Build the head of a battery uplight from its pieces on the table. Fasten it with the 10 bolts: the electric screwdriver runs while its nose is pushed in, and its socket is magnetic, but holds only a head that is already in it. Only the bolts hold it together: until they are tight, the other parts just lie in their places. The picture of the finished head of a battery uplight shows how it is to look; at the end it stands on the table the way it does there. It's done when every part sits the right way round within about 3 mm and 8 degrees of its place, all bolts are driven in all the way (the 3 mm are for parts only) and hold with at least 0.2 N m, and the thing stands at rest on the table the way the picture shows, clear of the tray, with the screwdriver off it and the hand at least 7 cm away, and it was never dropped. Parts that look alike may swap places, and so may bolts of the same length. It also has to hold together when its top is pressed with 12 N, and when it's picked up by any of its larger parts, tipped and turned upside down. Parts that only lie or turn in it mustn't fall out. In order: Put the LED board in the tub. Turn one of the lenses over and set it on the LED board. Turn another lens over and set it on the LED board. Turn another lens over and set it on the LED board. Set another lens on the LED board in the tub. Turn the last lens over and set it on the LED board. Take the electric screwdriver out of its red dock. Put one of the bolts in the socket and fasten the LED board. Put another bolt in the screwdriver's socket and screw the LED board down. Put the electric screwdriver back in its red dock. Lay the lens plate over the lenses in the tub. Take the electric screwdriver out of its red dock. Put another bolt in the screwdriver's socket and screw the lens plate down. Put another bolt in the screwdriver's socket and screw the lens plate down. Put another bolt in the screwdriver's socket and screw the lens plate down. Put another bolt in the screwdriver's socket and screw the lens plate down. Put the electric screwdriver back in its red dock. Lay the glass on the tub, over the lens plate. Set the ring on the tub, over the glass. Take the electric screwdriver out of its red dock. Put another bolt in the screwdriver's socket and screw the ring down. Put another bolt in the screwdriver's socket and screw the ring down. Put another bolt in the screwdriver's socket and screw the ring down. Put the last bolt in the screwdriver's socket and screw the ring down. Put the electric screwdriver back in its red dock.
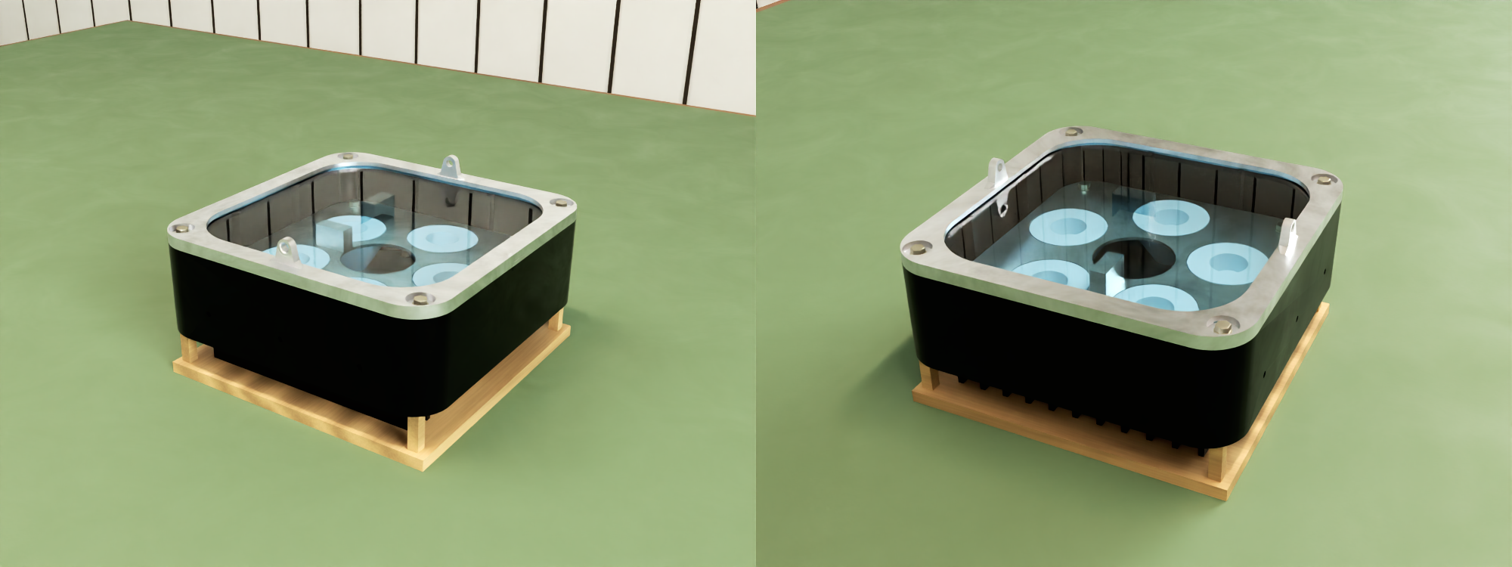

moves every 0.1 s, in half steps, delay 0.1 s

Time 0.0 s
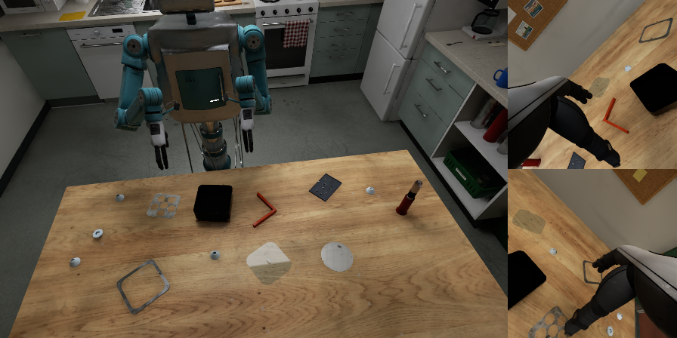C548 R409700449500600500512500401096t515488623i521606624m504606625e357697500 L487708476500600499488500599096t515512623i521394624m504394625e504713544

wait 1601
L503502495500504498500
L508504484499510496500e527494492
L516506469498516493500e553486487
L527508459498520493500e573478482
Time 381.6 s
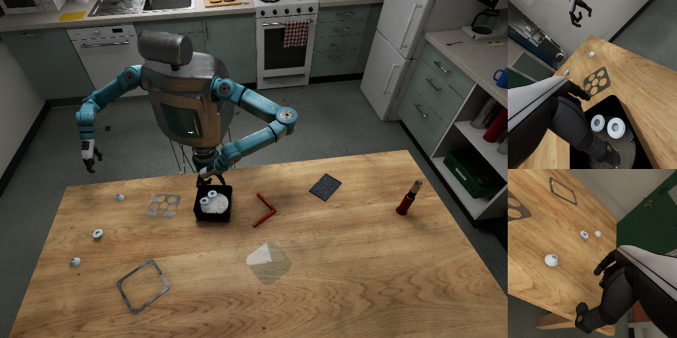C548 R308751484501600500494500400039t515510614i515583615m507544575e285724573 L445754455498600499599502512071t515512623i516395624m506456574e529700495

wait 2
Rt501498503i500503504
Rt502491508i499511509
Rt500484509i500514509
Rt499482506i501514505
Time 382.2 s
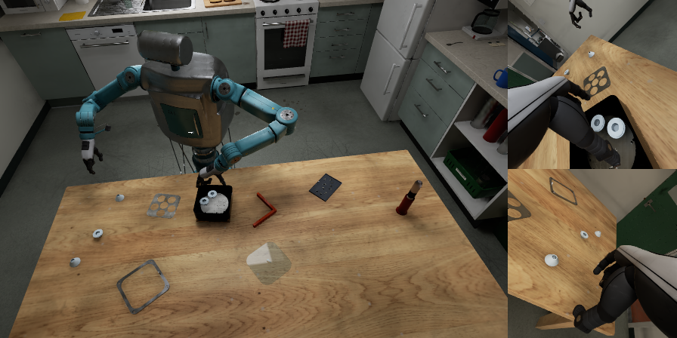C548 R308751484501600500494500400049t516504620i514592622m507544575e285724573 L445754455498600499599502512071t515512623i516395624m506456574e529700495

hold
Rt501494500i501506499
Rt500498499
hold
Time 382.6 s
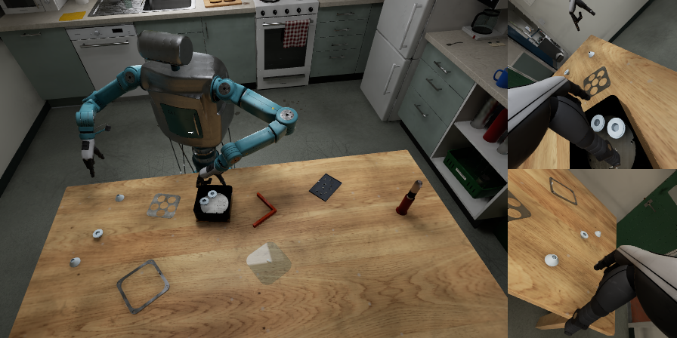C548 R308751484500600500494500400071t516488623i515604624m507544575e285724573 L445754455498600499599502512071t515512623i516395624m506456574e529700495

hold
hold
B500495503
B501486510
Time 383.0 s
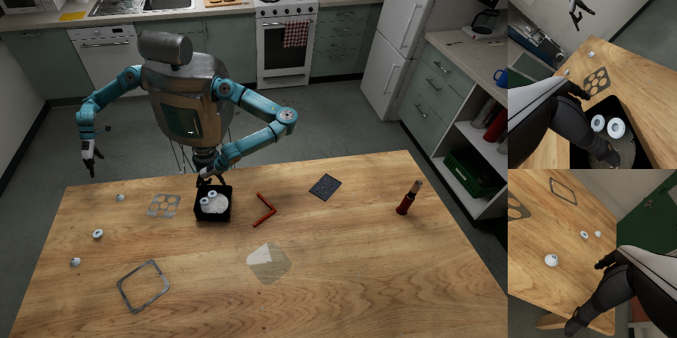C548 R308751484500600500494500400072t515488623i515606624m507544575e285724573 L445754456498600499599502512071t515512623i516395624m506456574e529700495

B502476517
B504466524
B505457530
B505449536
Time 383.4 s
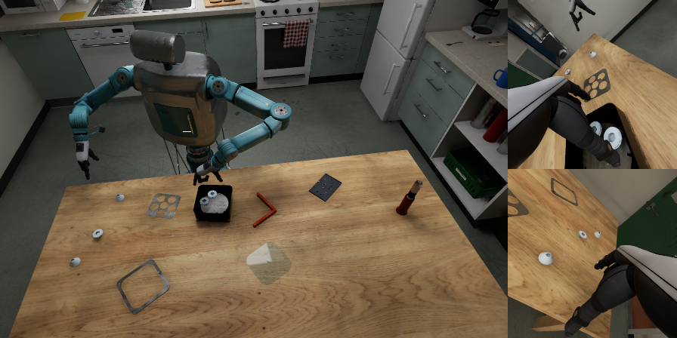C548 R302751480500600500501500400072t515488623i515606624m507544575e276724569 L440754460498600499598502518071t515512623i516395624m506456574e523700503

B506443540
B507439543
B508437545
B508436546
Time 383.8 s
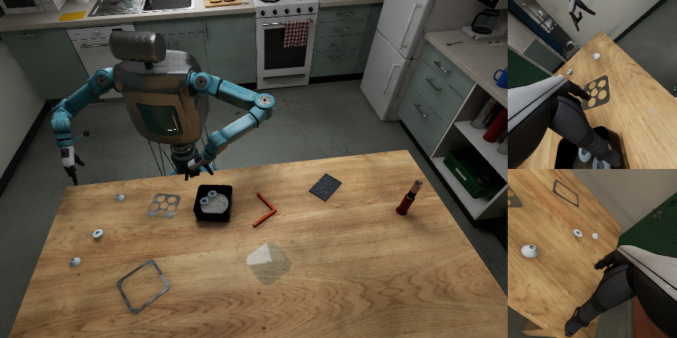C548 R289751471500600500513500401072t515488623i515606624m507544575e253724556 L428754469498600499595502531071t515512623i516395624m506456574e506700522

B508436545
B507438544
B507442541
B506448537
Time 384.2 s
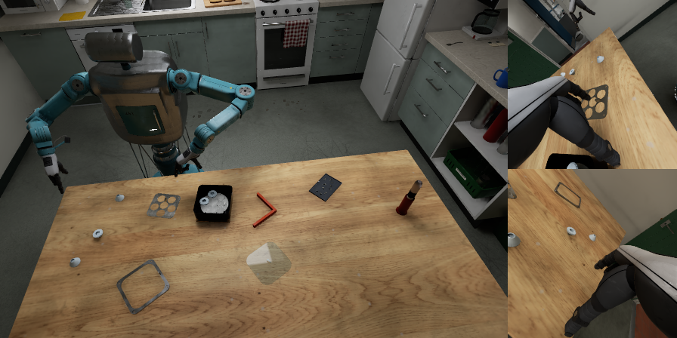C548 R277751460501600500527500404072t515488623i515606624m507544575e228724539 L415754477498600499590502544071t515512623i516395624m506456574e484700540

B505455532
B504463527
B503472521
B502482513
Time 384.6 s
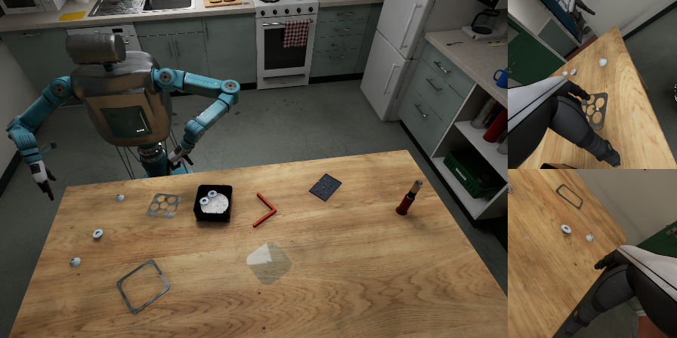C548 R269751451501600500536500407072t515488623i515606624m507544575e213724523 L405754481499600499585502552071t515512623i516395624m506456574e467700551

B500492505
hold
hold
hold
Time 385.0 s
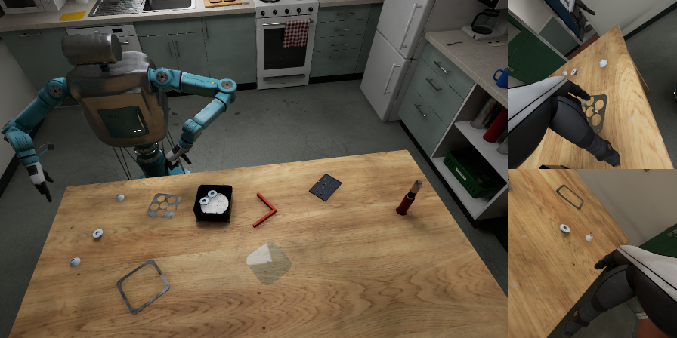C548 R268751449501600500538500407072t515488623i515606624m507544575e209724520 L404754482499600499584502554071t515512623i516395624m506456574e462700554

hold
hold
hold
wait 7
R502500500503500497500t500502501i500498501 L494502499500498500500t500496501i500511502
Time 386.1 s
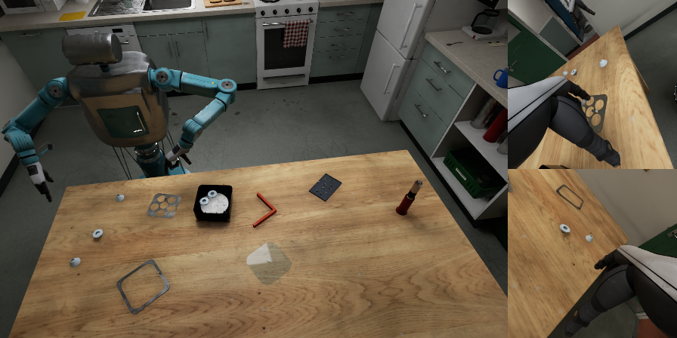C548 R268751449501600500538500407072t515488623i515606624m507544575e209724520 L404754482499600499584502554071t515512623i516395624m506456574e462700554

R503502503510502492500 L481506493502496500500t500490501i500517499
R507506506520504485500t500503501i500496501 L464512489503490503500t500489501i500516495
R512512509532506473500t500506502m500500499 L443520481505484503500t500489500i500513488
R515514512540508465500t500512502i500491502m500500497 L426526475507480504500t500490495i500508489
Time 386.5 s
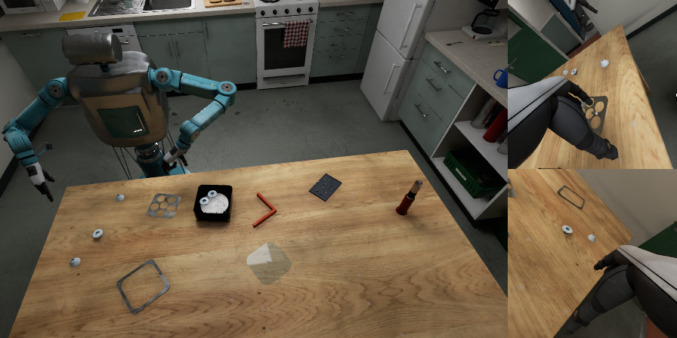C548 R269752450507599508536505407069t515490624i515603625m507544575e210724519 L399756481498600500582502557054t516503624i516412623m506456574e461702551

R515516512543512461500t500514502i500489503 L417526470507476506500t500488487i500504492
R517516513543516461500t500515501i500486503m500500497 L415526470506476508500t501488487i500501499
R517518515543518461500t500515500i500486502m500500497 L416526472506476508500t500488498i500508497m500500498
R518520517543520461500t500513500i500487501m500500497 L416526472506474508500t500486501i502515492m500500497
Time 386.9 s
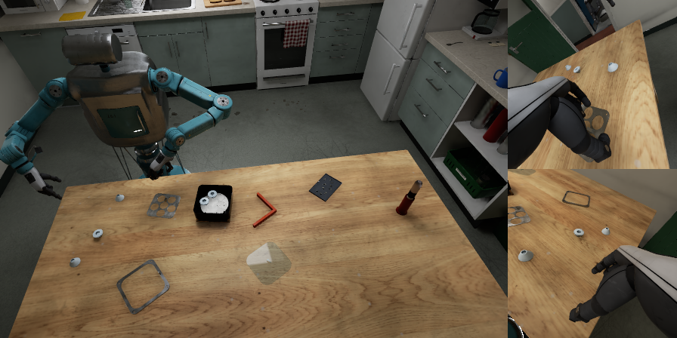C548 R274754454535587535532524408047t515505626i515591628m507544572e212728518 L382761475493600505572502570035t516488614i516420612m506456574e455713538

R516522517543522461500t501516498i501484499m500500497 L414526474506474508500t501486500i503516491m500500497
R518522517542526463500t501508499i501492499m500500497 L414526474504476507500t499508498i499493500m500500502
R520520520542528465500t499486499i499512497m500500506 L414526472504476507500t499510493
R519520521540530465500t499500499i499498498m500500506 L416526472504476507500
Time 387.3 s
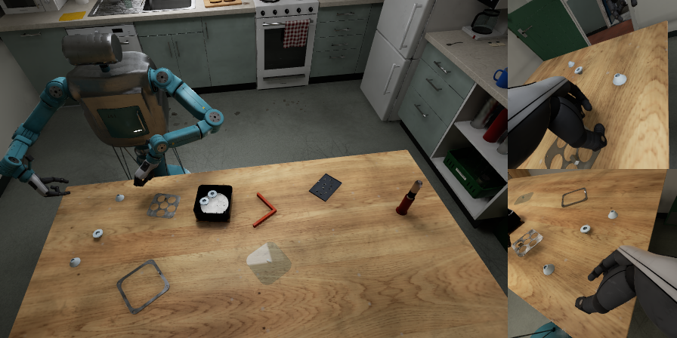C548 R279758458564558550527544414021t516523625i516573628m507544568e215734521 L363767469486599508557501582016t516476614i518433605m506456572e443725527

R517520523539534467500t499498499i499500498 L417526477504476507500e431542464
R519520523539536467500t500502499 L419526477504476509500
R521518524537538468500t500493500i500507500 L420524475502476509500
R522518526537540470500t500497500i500503500 L431520478502480507500
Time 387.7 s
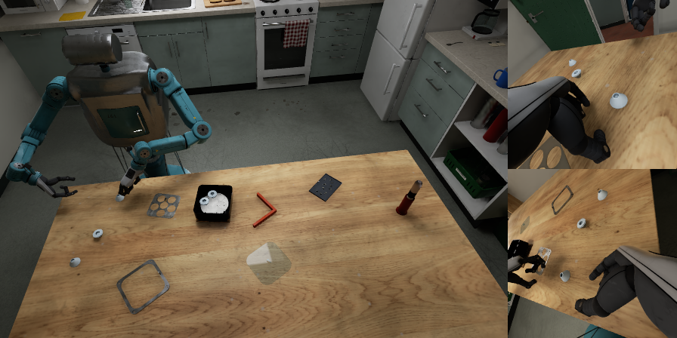C548 R284760463587523543521562425028t515518624i515576625m507544574e217740530 L344772464479597509542501591031t515485608i516421608m506456574e427735519

R522518526536542472500t500493500i500507500 L450516485501486504500
R522518526536544472500t500497500i500503500 L471510491499492504500
R522520526534546474500t500496500i500504500 L489504495
R524518529533546477500t500499500i500501500
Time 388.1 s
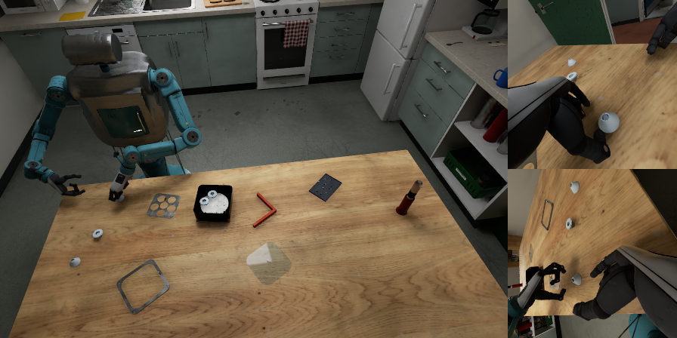C548 R290763467599494516515577438038t515511625i515583626m507544574e220745546 L332776460474596508531501595032t515485608i516421608m506456574e416740516

R526516529532546479500 L500500500500500500500
R523514524527542482500i500499500
R516510517519530488500
R510504511512518493500
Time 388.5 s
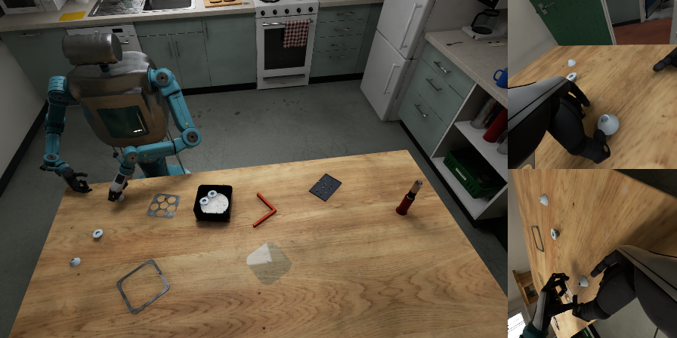C548 R295766472595479479509588453039t515510625i515584626m507544574e224748563 L332776460473596508531501595032t515485608i516421608m506456574e416740516

R505502505
hold
R500500498500500500500
hold
